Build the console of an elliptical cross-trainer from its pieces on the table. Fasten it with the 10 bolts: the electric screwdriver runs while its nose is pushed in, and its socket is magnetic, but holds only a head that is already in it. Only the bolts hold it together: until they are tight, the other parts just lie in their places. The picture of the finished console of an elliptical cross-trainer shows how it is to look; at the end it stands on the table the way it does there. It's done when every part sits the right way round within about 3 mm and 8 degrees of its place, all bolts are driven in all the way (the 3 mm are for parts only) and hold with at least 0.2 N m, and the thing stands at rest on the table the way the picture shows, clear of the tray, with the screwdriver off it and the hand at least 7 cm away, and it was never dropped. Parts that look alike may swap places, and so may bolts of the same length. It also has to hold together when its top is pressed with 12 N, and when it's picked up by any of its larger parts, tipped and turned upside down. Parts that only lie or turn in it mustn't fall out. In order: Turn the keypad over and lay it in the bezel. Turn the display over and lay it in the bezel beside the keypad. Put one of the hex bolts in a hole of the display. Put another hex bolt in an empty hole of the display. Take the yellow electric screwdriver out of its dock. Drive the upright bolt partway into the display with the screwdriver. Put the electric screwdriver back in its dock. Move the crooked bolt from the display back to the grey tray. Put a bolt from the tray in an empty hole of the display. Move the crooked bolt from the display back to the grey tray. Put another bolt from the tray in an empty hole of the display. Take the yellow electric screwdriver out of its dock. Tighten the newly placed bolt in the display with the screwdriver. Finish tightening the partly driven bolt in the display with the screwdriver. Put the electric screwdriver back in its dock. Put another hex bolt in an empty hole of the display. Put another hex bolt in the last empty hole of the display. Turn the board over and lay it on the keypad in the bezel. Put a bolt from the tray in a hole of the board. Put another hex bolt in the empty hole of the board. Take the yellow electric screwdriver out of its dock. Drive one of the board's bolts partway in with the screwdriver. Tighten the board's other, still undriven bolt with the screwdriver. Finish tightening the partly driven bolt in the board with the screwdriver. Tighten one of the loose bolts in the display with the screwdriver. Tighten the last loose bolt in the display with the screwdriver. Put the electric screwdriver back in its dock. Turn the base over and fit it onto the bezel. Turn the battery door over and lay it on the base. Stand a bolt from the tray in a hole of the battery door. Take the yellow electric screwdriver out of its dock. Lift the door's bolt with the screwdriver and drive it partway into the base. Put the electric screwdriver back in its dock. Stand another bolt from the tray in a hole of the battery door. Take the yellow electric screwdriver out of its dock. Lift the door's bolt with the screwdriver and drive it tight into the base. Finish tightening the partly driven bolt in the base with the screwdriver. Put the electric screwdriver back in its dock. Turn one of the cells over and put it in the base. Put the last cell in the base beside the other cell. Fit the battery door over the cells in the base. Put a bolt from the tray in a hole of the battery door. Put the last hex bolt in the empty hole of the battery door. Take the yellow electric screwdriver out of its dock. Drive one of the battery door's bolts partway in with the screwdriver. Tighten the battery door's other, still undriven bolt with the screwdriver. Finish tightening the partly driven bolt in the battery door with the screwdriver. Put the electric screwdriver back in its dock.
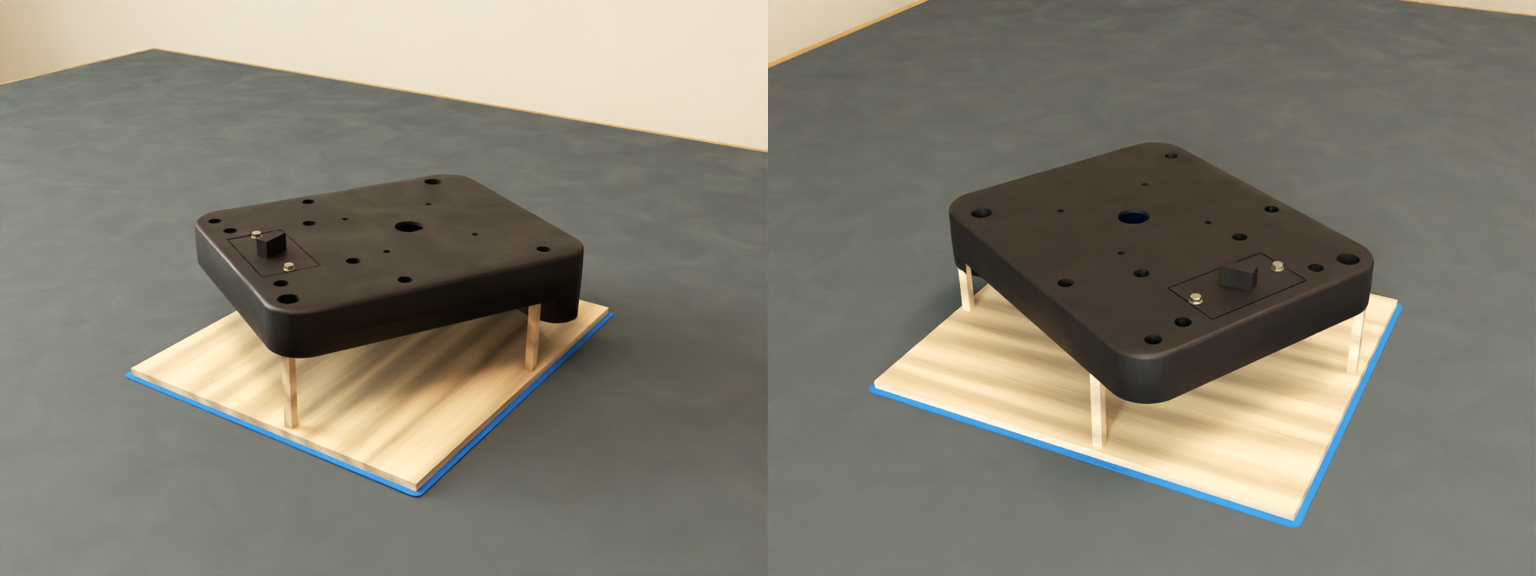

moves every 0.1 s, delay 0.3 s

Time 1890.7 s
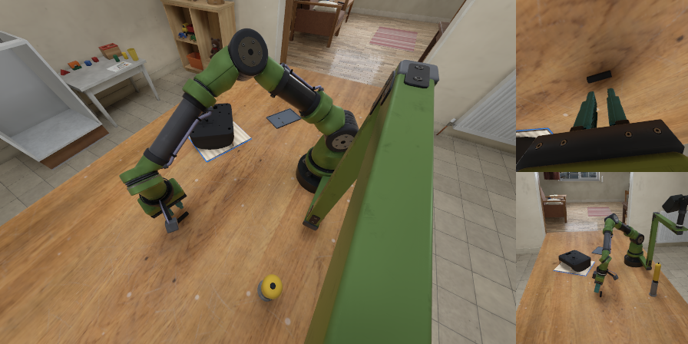C554 R433624304487598514428500431022e491533344

R504500496495497495500
R502500497497498497500
R501501498498499498500
hold
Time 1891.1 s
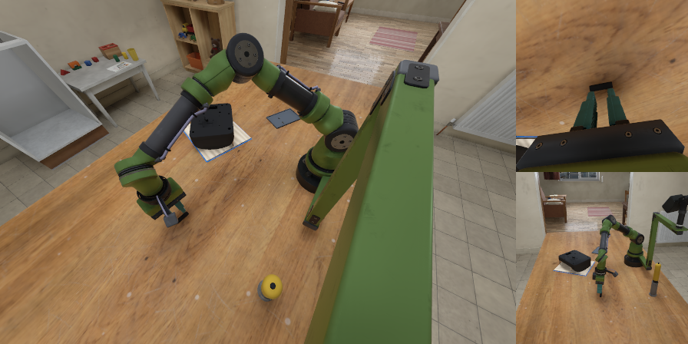C554 R436624301498600503434500425022e489536348

hold
hold
hold
hold
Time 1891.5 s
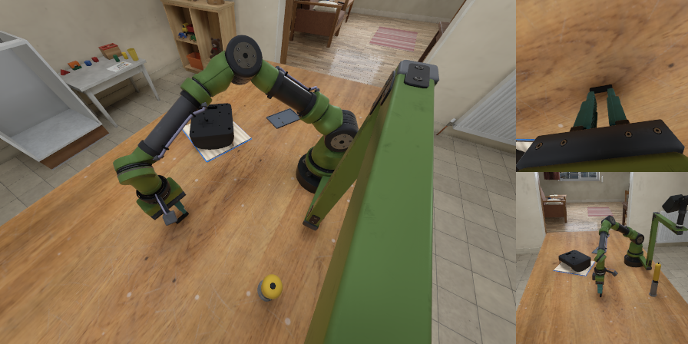C554 R436624300500600500435500424022e489537349

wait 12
R501501500
R501506500
R501510499
R501509499
R500506500
hold
R500502500
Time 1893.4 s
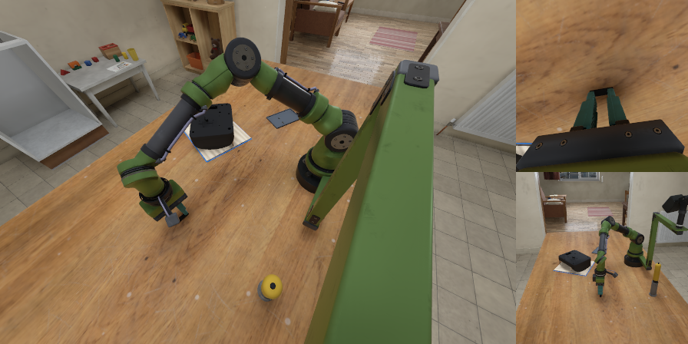C554 R436627300500600500435500424022e488538349

R500502500
hold
R501502499
hold
R502502498
R503502497
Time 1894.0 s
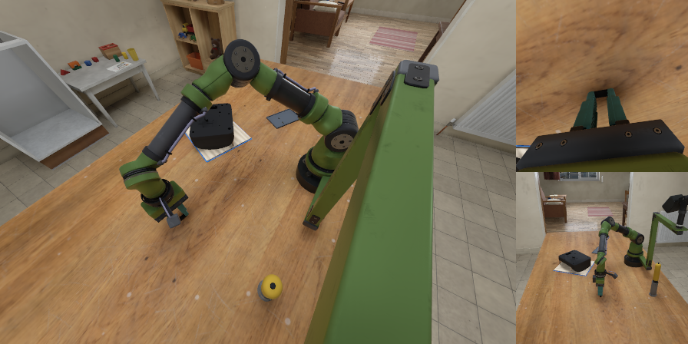C554 R436628300500600500435500424022e488539349

R503502497
R503502497
R503503497
R503503497
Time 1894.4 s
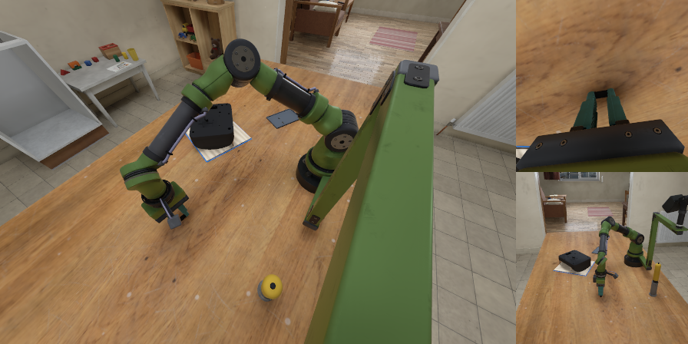C554 R437628300500600500435500424022e488539349

hold
R502502498
hold
R502502498
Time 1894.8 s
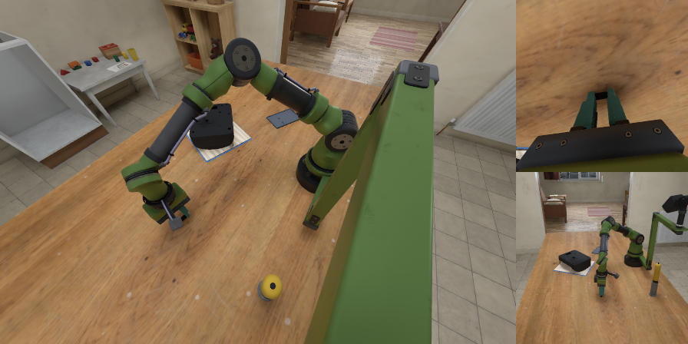C554 R438628299500600500435500424022e488538348

R502502499
hold
R501501500
R501501500500500500503
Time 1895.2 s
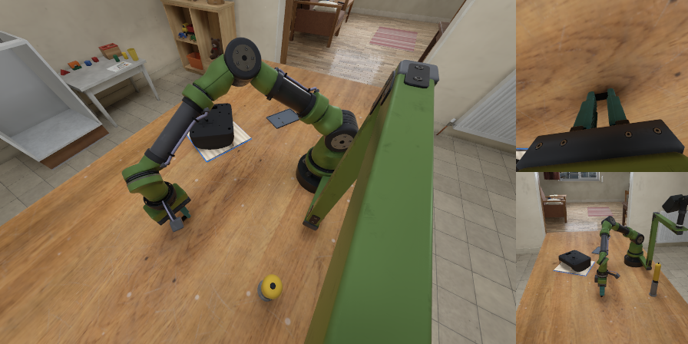C554 R439628298500600500435500424022e488538348

R501500500
R500498500500500500528e500501503
R500494501
R499492501500500500521
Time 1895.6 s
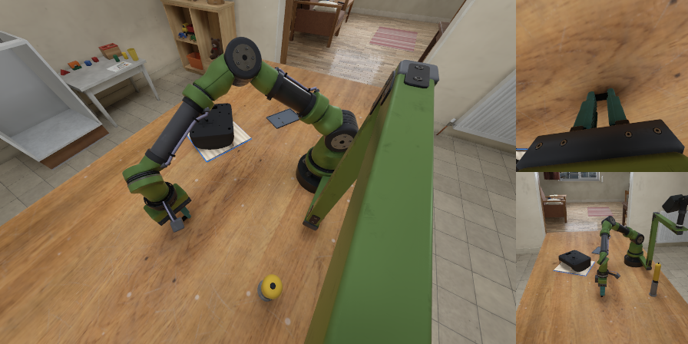C554 R439628298500600500435500424022e488538348

R499494501
R499496501
R499498501
hold
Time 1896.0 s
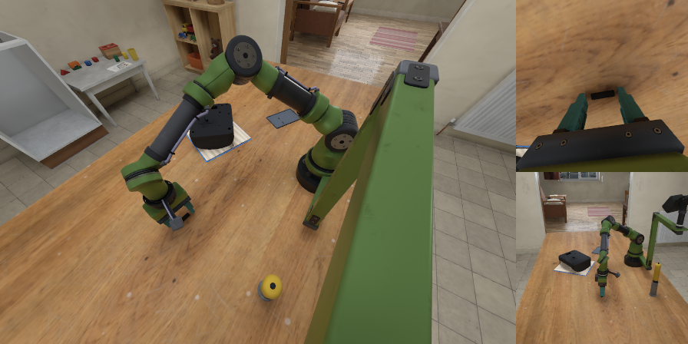C554 R439626298500600500435500424056e489537349

hold
hold
hold
hold
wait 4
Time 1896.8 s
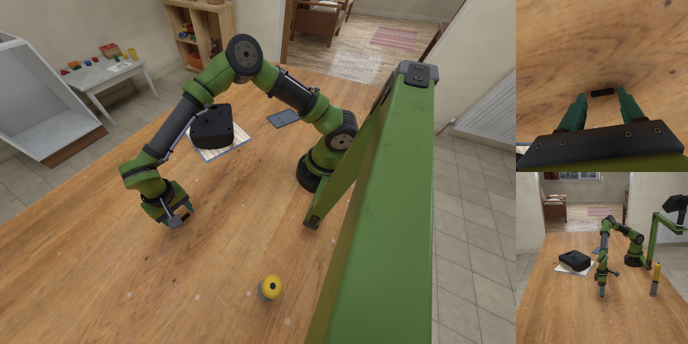C554 R439625299500600500435500424056e489537349

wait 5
R500503500
R500507500501500501500
R499508500502500502500
R499506500
R500504500
R500503500501500501500
R499502500
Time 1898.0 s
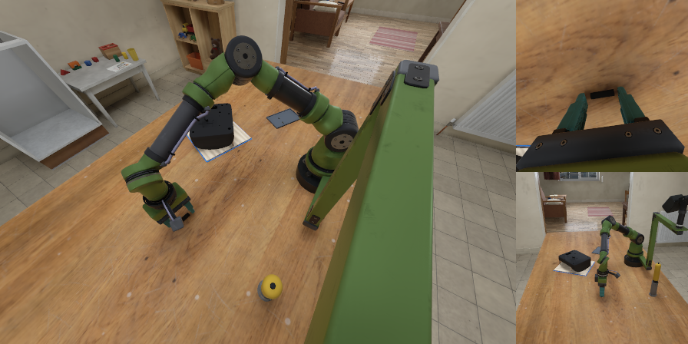C554 R438628299498600501435500424056e488537348

hold
hold
R500500500500500500495
hold
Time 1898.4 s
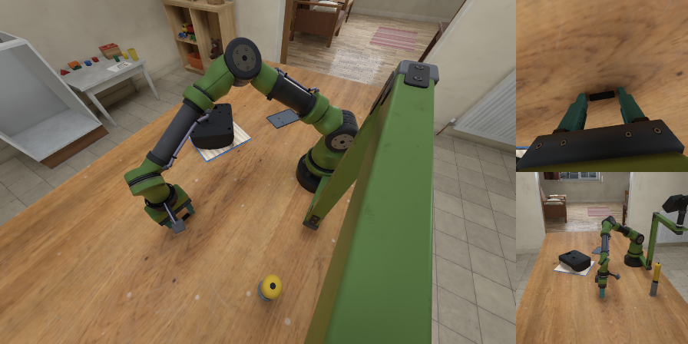C554 R438629299497600503435500424056e488538348

hold
hold
R500500500500500500495
hold
R500500500500500500495
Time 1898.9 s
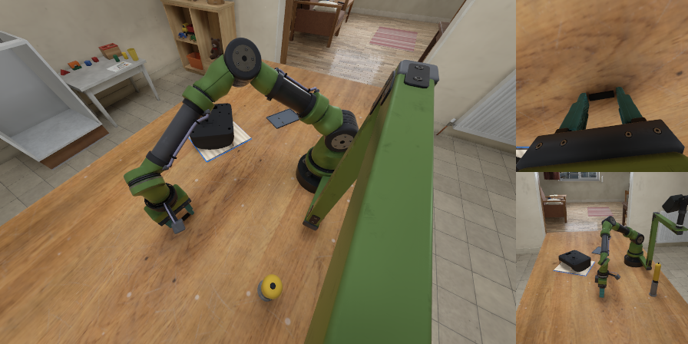C554 R438629299497600503435500424051e488538347

hold
R500500500500500500495
hold
hold
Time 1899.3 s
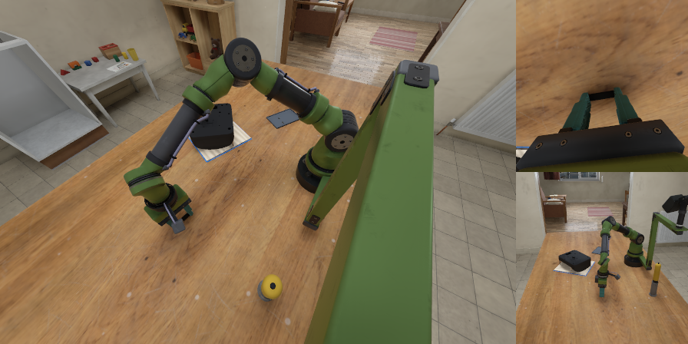C554 R438629299497600503435500424043e488538347

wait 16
R500499500
R501490503
R501480508500501498500
R502473520502504495500
R504470533504507492500
R504470542504508490500e510490515
R504472545503509490500
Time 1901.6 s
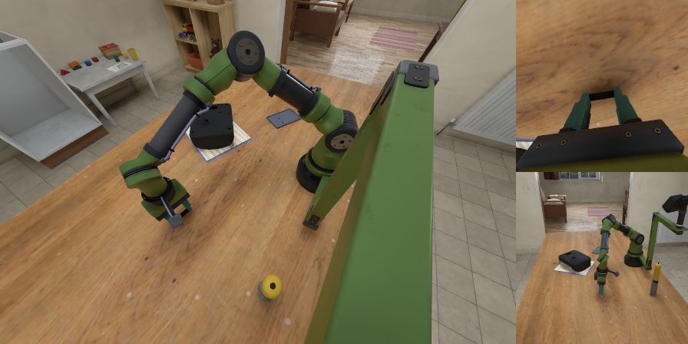C554 R439623301499600503434502425043e490535349

R506475547503510491500
R508479548503510491500
R509481548502511491500
R509482549501512493500
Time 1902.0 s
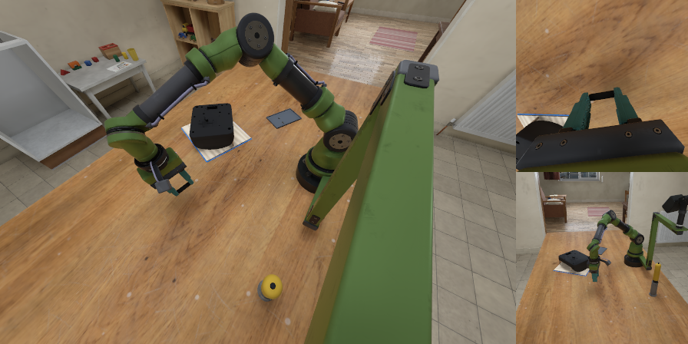C554 R440610320513599507426515434043e494530354

R507484549500512495500e511496519
R505486550500512496500
R504488549500512497500
R504490549499511499500
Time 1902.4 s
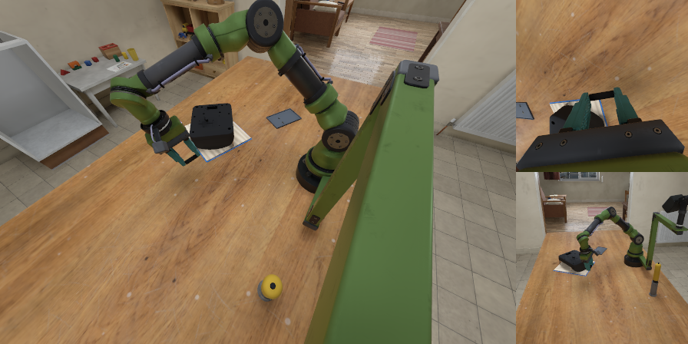C554 R444601344526596505417525450043e501526363

R503492549499511501500
R502494550500511503500e511501520
R499497550500509505500
R498500550500508506500
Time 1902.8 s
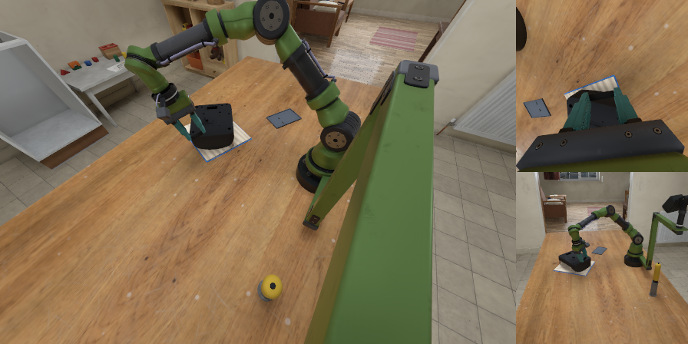C554 R446597363529596499411526463043e504525369

R497503551501507507500
R498506552501506508500
R498508552502505508500
R498507552503504509500
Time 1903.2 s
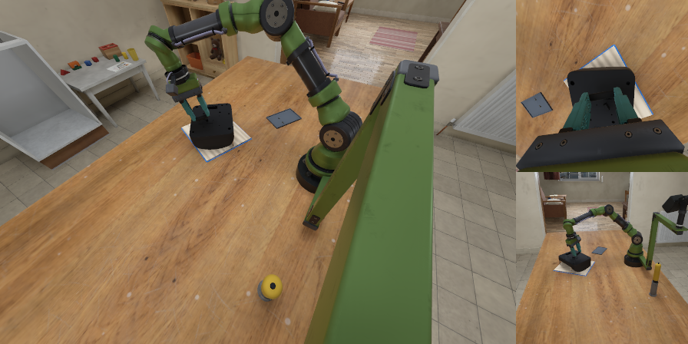C554 R445596385521598495405519476043e509526377

R500509549503503509500e511509520
R502511544503503508500
R502513531503502506500
R501513519502501504500
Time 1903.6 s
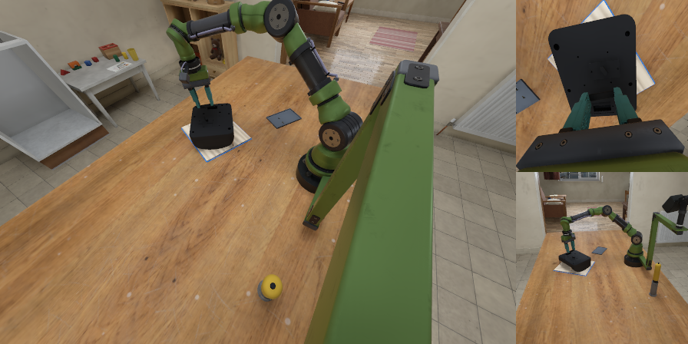C554 R445599408508600497402507483043e512529385

R501513510
R501511504
R501508501
R501506501
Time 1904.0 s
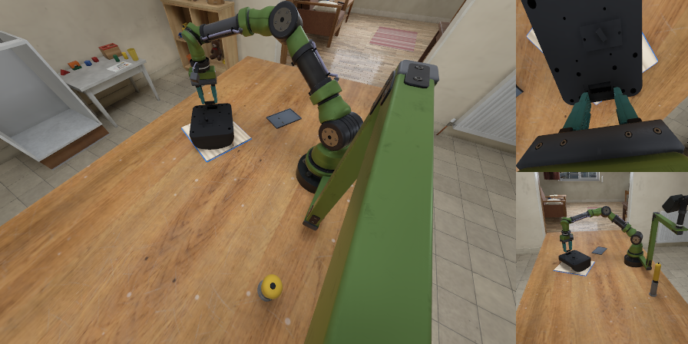C554 R445605420500600500401500486043e516532391

hold
R500501500
hold
hold
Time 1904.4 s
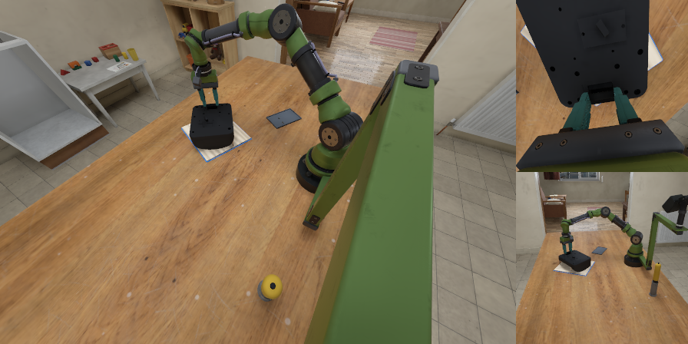C554 R446608421500600500401500486043e516533393

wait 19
R500502500
R501505500
R501507500
R501506500
R500504500
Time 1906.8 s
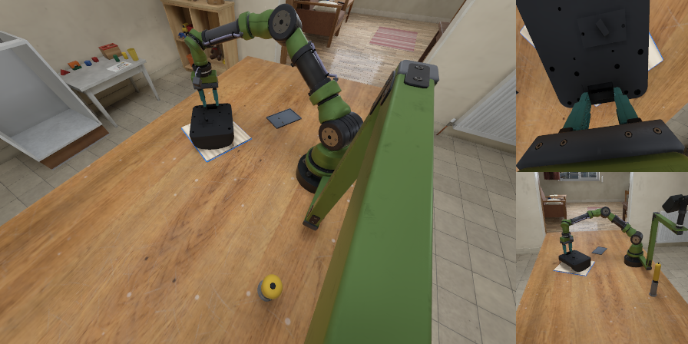C554 R446609421500600500401500486043e516533393

hold
hold
hold
hold
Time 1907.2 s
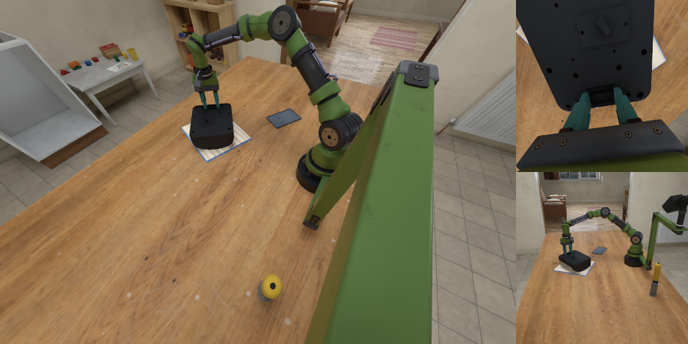C554 R446611421500600500401500486043e516534393

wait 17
R500500500499500500500
hold
hold
hold
hold
hold
hold
hold
hold
hold
hold
hold
hold
hold
hold
hold
R499500500500500499500
hold
hold
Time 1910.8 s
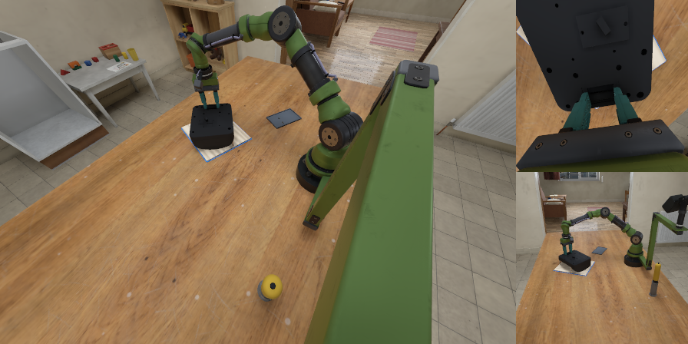C554 R446611421500600499401500486043e515534393

hold
hold
hold
hold
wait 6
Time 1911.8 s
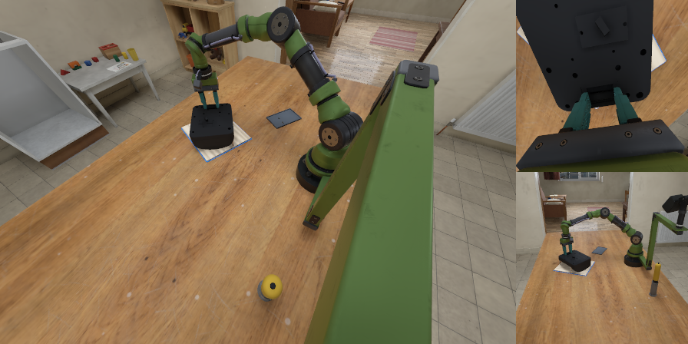C554 R446611421501600499401501486043e515535393

hold
hold
hold
hold
hold
R500500500500500500514
R500500500500500500506
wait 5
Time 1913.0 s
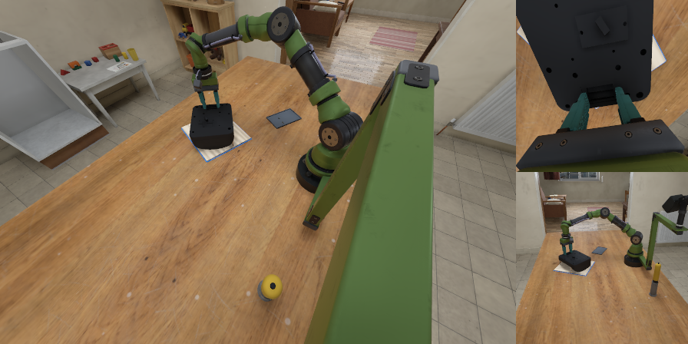C554 R446611421501600499401501485054e515535393

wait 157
R500497501
R500493501500500500497
R499489499500499500500
R499487495500498500489
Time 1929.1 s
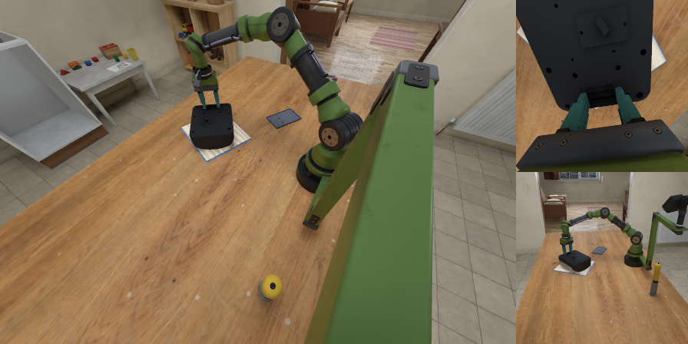C554 R446611421501600499401501486049e515535393

R499489489500495500500
R499493483500491500479
R499495477500487500500
R498495472500484500495e505490494
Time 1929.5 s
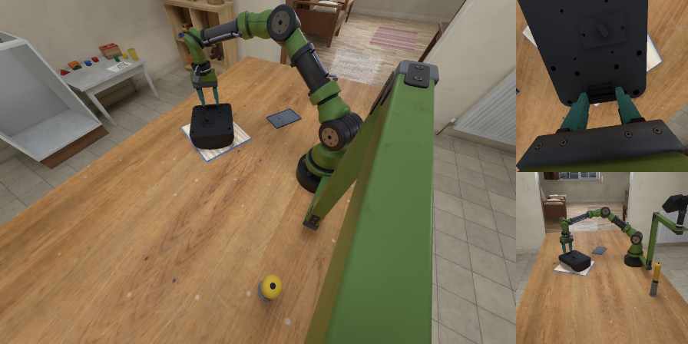C554 R445606420501600499401501483040e515532391

R498493469500483500500
R499493469500483500500
R498494474500485501500
R498496480500489501500
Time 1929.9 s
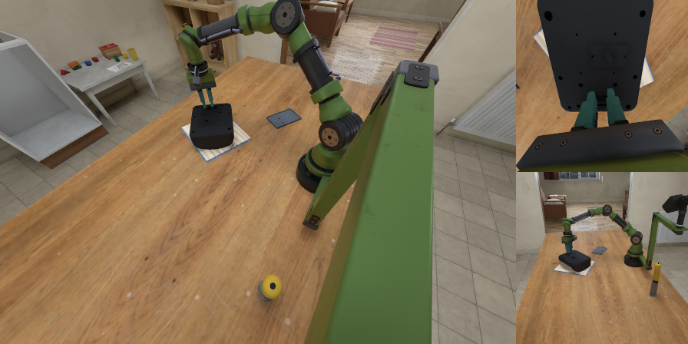C554 R445604411501600500406500466021e517529389

R499498486500492500500
R500499490500494500500
R501499493500497500500
R501499495500498500500
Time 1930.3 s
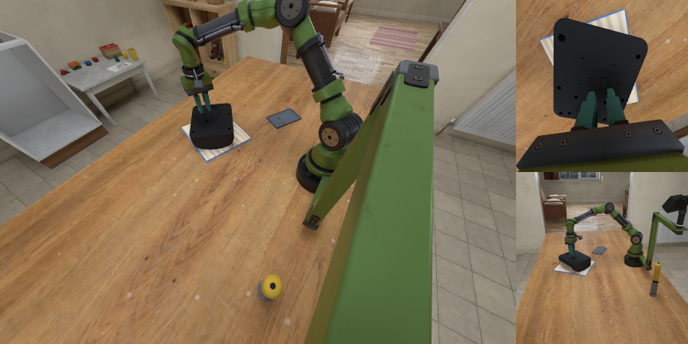C554 R444601400500600500416500446021e518525386

hold
hold
hold
hold
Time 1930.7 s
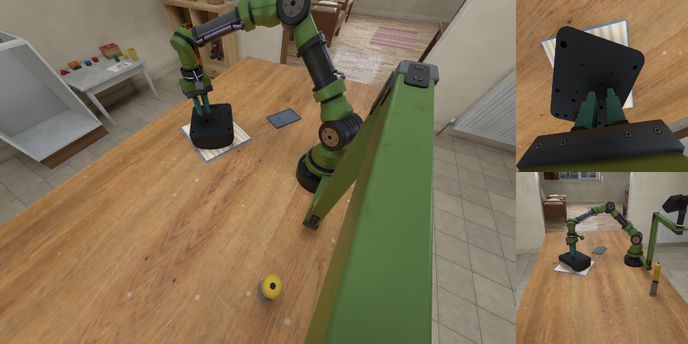C554 R444601396500600500419500441021e519523384

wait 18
R500501500
R501508500
R501514499
R501515499e498507507
R500513499
R500510500
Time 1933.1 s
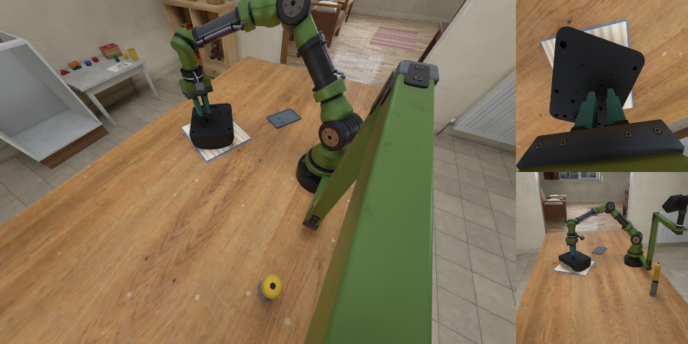C554 R444602396500600500419500441021e519524385

R500507501
R500504501
R500502500
R500501500
